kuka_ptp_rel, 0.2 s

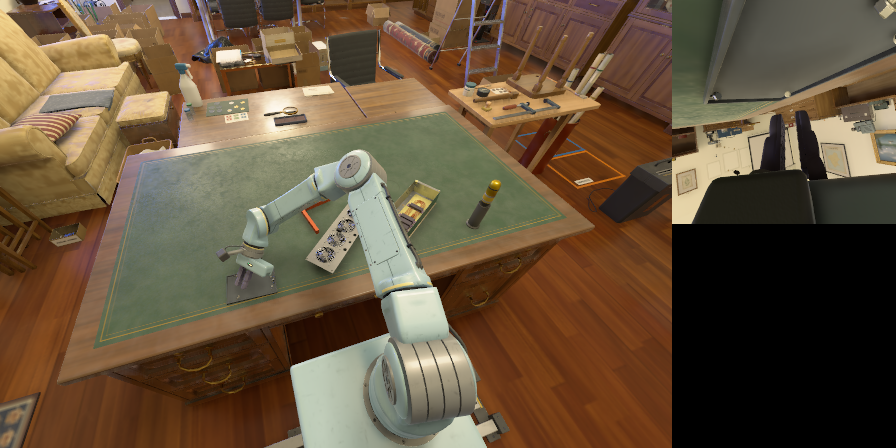R joints 10 78 54 93 -27 51 65, 467 313 803, -51 55 -66, -73 -68 1, 12. Torso joints 540. Base. Camera 14 161 1524, 62 -20 -76, -30 -95 0

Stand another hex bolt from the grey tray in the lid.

PTP_REL {A1 -0.17, A2 0.35, A3 -0.22, A4 -0.20, A5 0.01, A6 -0.21, A7 -0.14}
